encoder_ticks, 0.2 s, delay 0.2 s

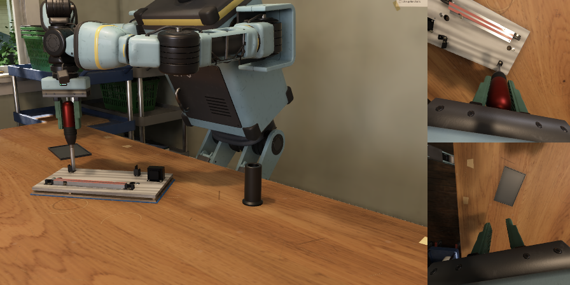R joints 108 66 -60 127 -81 109 -47, 390 -303 239, 0 0 -100, 94 34 0, 30. L joints 114 7 -84 76 -96 94 -67, 541 -10 147, 1 0 -100, 71 -71 0, 32. Torso joints 387. Base. Camera 1118 1070 409, -69 -67 -26, -69 72 0
3276,2794,1364,3498,1126,3285,1508,30,3345,2130,1090,2914,958,3120,1290,32,387,0,0,2048

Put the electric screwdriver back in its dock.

3277,2793,1364,3499,1127,3286,1510,30,3364,2158,1107,2951,978,3143,1299,23,387,0,0,2048
